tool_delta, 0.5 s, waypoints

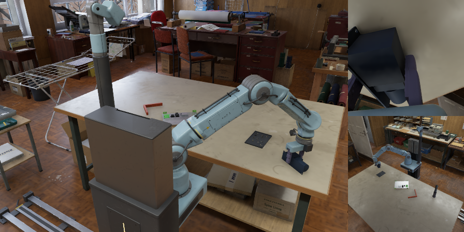R 567 758 1074, -4 100 -2, 94 4 35, 57. Base. Camera 1543, -1 44 90, 100 2 0

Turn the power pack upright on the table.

R501497500500500500492 B500500500
